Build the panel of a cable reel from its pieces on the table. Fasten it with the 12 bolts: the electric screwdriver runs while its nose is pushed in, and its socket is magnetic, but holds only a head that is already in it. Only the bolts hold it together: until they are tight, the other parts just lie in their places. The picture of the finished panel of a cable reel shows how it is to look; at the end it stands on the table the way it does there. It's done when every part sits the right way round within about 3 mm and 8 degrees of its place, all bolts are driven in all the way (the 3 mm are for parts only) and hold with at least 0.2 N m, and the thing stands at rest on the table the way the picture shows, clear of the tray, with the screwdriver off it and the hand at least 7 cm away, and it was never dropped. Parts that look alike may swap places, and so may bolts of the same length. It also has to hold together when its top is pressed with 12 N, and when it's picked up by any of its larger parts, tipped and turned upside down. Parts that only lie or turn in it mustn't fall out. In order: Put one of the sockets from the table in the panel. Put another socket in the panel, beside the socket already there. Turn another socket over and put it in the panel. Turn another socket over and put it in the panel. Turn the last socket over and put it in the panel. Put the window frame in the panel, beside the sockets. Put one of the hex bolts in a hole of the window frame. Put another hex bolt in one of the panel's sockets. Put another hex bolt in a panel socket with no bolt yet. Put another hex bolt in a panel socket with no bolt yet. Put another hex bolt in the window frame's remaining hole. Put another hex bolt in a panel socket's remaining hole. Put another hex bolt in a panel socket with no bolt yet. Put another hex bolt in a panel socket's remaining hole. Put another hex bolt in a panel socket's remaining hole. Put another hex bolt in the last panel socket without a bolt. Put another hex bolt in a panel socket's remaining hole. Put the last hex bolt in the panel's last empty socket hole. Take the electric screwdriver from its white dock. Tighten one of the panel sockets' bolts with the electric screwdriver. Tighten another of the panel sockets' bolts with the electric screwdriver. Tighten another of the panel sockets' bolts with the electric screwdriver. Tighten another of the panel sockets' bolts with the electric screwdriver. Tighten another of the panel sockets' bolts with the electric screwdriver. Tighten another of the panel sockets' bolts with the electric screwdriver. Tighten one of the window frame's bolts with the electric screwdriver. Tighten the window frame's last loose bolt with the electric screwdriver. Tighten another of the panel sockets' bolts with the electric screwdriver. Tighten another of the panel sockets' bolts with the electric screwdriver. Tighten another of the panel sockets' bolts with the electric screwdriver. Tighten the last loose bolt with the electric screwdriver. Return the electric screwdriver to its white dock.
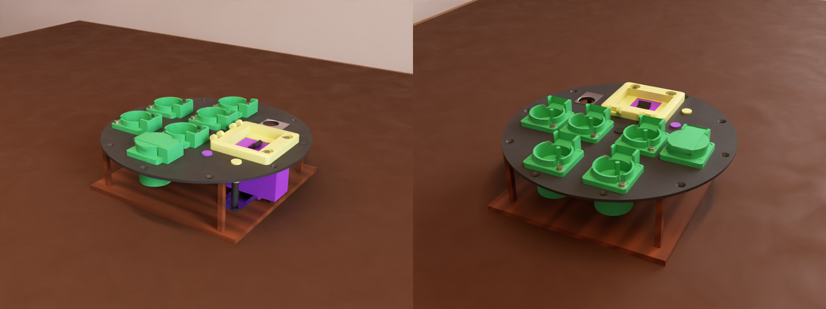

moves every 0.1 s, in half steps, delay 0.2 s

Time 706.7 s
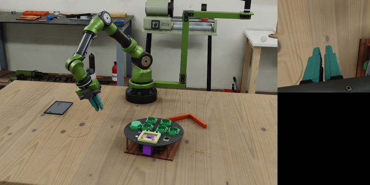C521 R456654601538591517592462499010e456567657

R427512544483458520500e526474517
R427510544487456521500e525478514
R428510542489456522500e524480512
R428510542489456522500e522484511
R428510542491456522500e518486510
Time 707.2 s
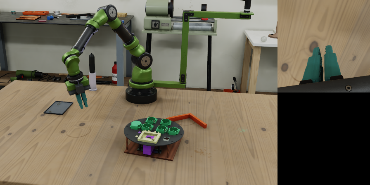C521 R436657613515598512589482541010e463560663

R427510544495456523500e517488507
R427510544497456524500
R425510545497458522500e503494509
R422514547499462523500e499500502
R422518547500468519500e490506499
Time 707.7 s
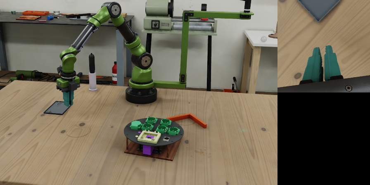C521 R416660625491599506566502575010e467557665

R427522544501476515500
R438528537501484511500e475518494
R456532528500492506500
R476532516501496503500e481518488
R489526509
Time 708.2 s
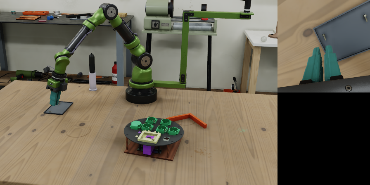C521 R397665637475597501543510590010e462559665

hold
hold
R500500500
hold
hold
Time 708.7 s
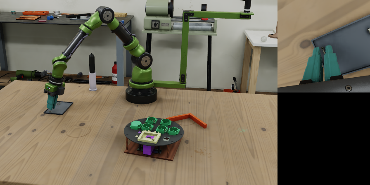C521 R393670639474597501541510591010e459562664

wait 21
R498500499
R489500501
R480502504500498500500e490508497
R478506503
R482510503499498502500e490510493
R491512503499498502500
R497510501
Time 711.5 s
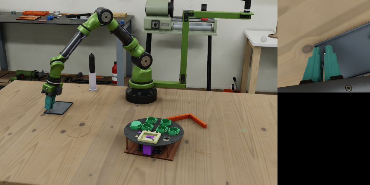C521 R390671639474597501540510591010e457564663

R500508500
R500506500
hold
R501500503
R503500505
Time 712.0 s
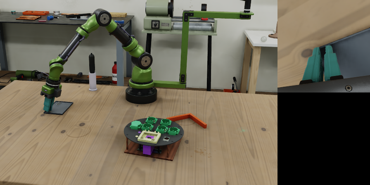C521 R389674640473596500539510591010e456565662

R503500505
R505500506
R505500506
R503496505
R504490501501500498500
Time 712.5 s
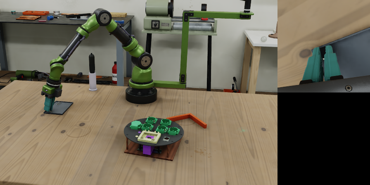C521 R389674641473596500539511591010e456565663

R509488497505500497500
R513492493509500497500
R518496491512500495500
R519498491513500493500
R514498494
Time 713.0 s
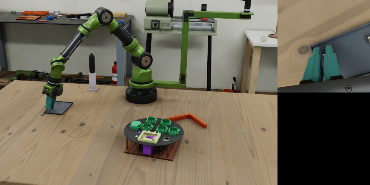C521 R391672641475597504540507592010e458564662

R504500499503500499500
R500500500
hold
hold
hold
hold
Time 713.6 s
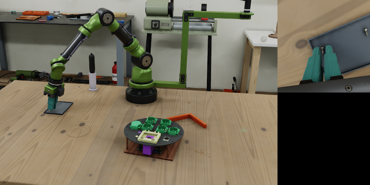C521 R394671640478597509540500592010e459564659

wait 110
R493500502
R486502504500502500500
R481504507500504500500
R483504507500504500500
R486504506
R491508503500502500500
R496510501
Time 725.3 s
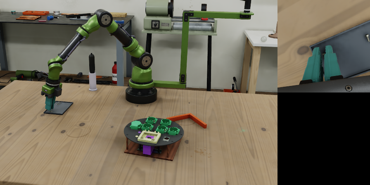C521 R390672641478597510542500591010e457566659

R498508499
R500506500
R500504500
hold
R500502500500500500497
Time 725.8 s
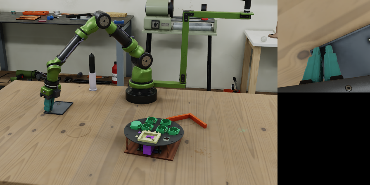C521 R389674641478597510542500591010e456567659

hold
hold
hold
hold
R500500500500500500497
hold
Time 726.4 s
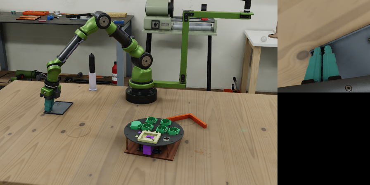C521 R389674641478597510542500591007e456567659

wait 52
R500498500
R503482497
R509464492
R529454482501498503500
R553454471501498504500
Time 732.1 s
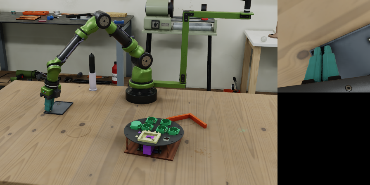C521 R389673641478597510543500591006e456567659

R573460462501494509500
R583470457502492513500
R588482452508488515500
R591488451514486515500
R589488451519484514500
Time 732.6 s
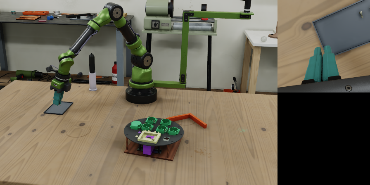C521 R404662633471595510539503592006e472557658

R585486449520484515500
R585486449523482514500
R589486451524480510500
R587488450524480510500
R585490449521480513500e550512468
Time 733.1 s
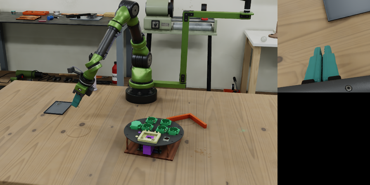C521 R428658619455587519524491597006e489554652

R587490450517480514500
R588488448512478514500
R587486450507478519500
R585486449501480523500
R587486450494480525500
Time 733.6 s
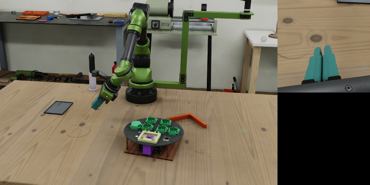C521 R452654605440577524507476597006e502556645

R588486452489480528500
R588486454486482531500
R588486454483482534500
R587486456480484536500
R587486456480486538500
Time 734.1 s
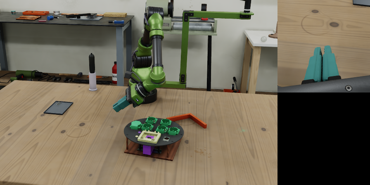C521 R476650592420560506495483598006e518560642

R587488456482488538500
R587488456482488538500
R588488452486490538500
R592488449491492535500
R592492449495494528500e561586488
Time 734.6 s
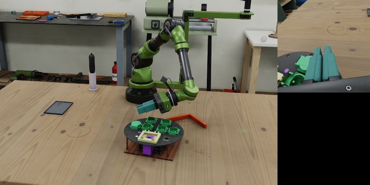C521 R500646580405528486485497599006e540574638

R589498451498496520500e543584484
R577510457500498513500
R560520464502498507500
R537524476
R517526486499498502500
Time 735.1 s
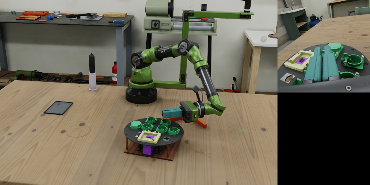C521 R525646567402504481481498598006e555597635

R504522493
R501516498500500500500
R500508500
hold
hold
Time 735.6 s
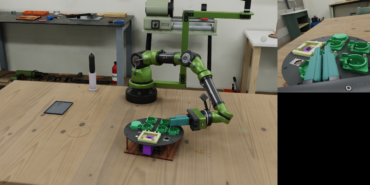C521 R530651563402503481481498598006e558607633

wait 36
R500502500
hold
R500504500
hold
R500502500
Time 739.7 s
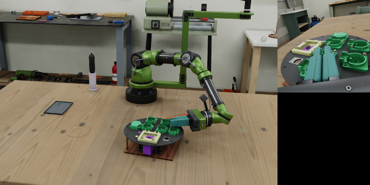C521 R530652563402503481481497598006e557608633

hold
R500502500
hold
hold
R502500501
R499500502
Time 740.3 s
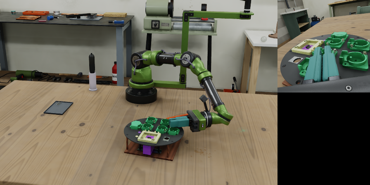C521 R530653563402503481481497598006e558608633

hold
R499500497
hold
R501502498
R502502501
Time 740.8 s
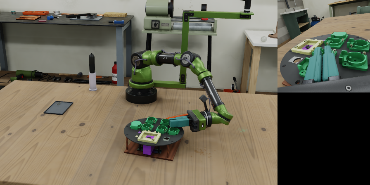C521 R530653563402503481481497598006e558608633

hold
R500502500
hold
hold
hold
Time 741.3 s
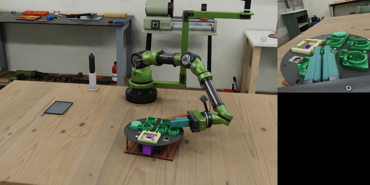C521 R530653563402503481481497598006e558609633

hold
hold
hold
hold
hold
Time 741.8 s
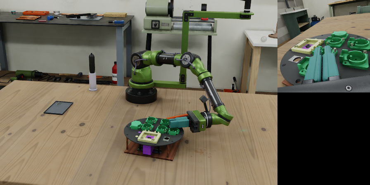C521 R530653563402503481481497598006e558609633

hold
hold
hold
hold
hold
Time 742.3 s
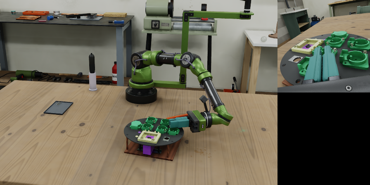C521 R530653563402503481481497598006e558609633

hold
hold
hold
hold
hold
hold
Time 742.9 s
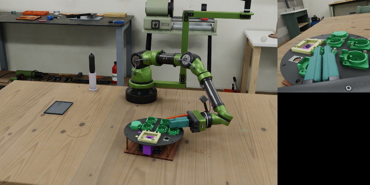C521 R530653563402503481481497598006e558609633

hold
hold
hold
hold
hold
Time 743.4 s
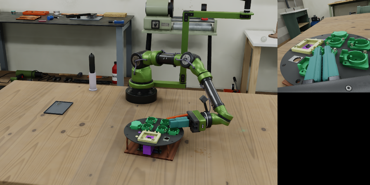C521 R530653563402503481481497598006e558609633

hold
hold
hold
hold
hold
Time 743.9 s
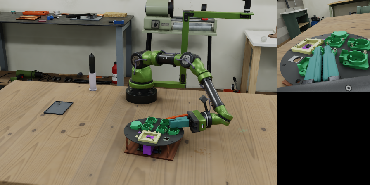C521 R530653563402503481481497598006e558609633

hold
hold
hold
hold
hold
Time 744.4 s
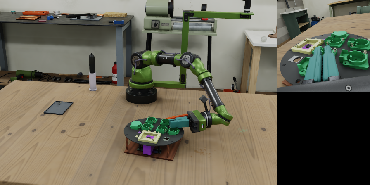C521 R530653563402503481481497598006e558609633

hold
hold
hold
hold
hold
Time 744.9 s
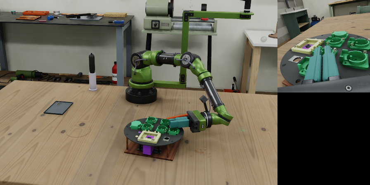C521 R530653563402503481481497598006e558609633

hold
hold
hold
R499500502
hold
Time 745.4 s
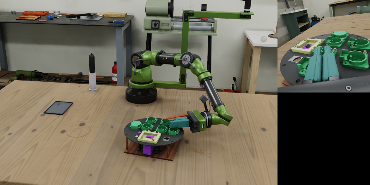C521 R530653563402503481481497598006e558609633

hold
hold
R500502500500500500504
hold
R500500500
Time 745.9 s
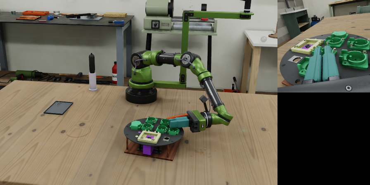C521 R530653563402503481481497598006e558608633

hold
hold
hold
hold
hold
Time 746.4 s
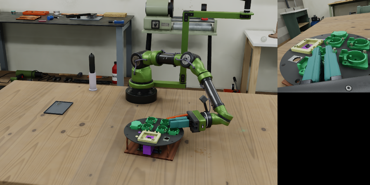C521 R530653563402503481481497598010e558609633

hold
hold
hold
hold
hold
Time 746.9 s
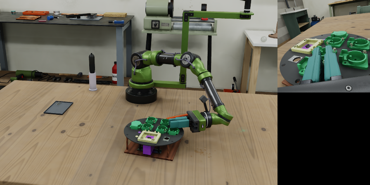C521 R530653563402503481481497598010e558609633

hold
hold
hold
hold
hold
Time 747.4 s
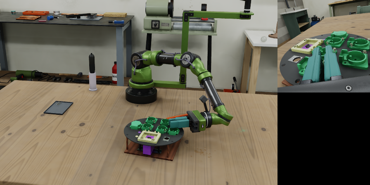C521 R530653563402503481481497598010e558609633

hold
hold
hold
hold
hold
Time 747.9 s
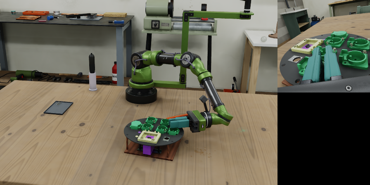C521 R530653563402503481481497598010e558609633

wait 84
R498488499
R496470501
R481456507498506499500
R459448516496512501500
R432452516497512503500
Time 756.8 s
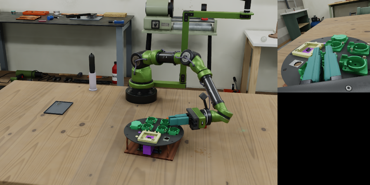C521 R529649564402503481481498598010e557606633

R412464508503508505500e463444490
R405474489507502504500
R406478466505494504500
R411478451503488505500
R415476444501486504500
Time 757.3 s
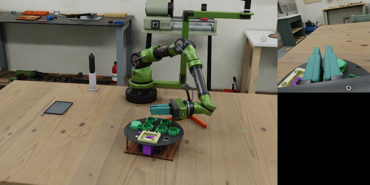C521 R508639564401500487487496599010e550593632

R417476438499484504500
R417476438499484504500
R416478440501484504500
R414478441501484503500
R408480446501482503500e443486482
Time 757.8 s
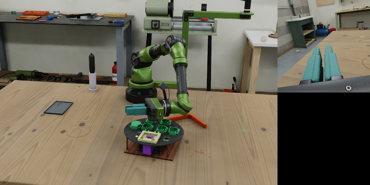C521 R485632548404496474474495596010e538588626

R406484453504482501500
R403492467507484498500
R398498478508486494500
R396502490507488492500
R396504498507488490500
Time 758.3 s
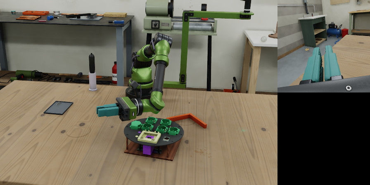C521 R459629536408497460461491591010e524585621

R397504507510490488500
R399506514510492488500e434472510
R402512524509492486500
R404516531507492483500
R410520541510496482500
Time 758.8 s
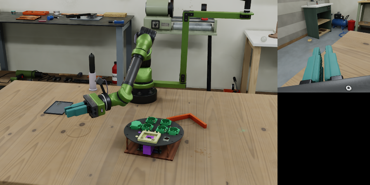C521 R431630537413510452451488587010e507579622

R413522550510498480500
R418522560509498478500
R424526568507500477500
R430526574505502477500
R435524578506504475500
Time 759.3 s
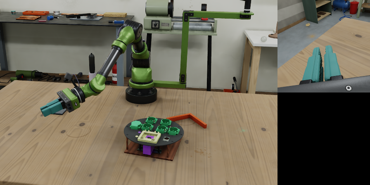C521 R407636551418529451447490584010e492572628

R444524583506504475500
R454526586506504475500
R460528592506506475500
R465528596504508474500
R472528600502510473500
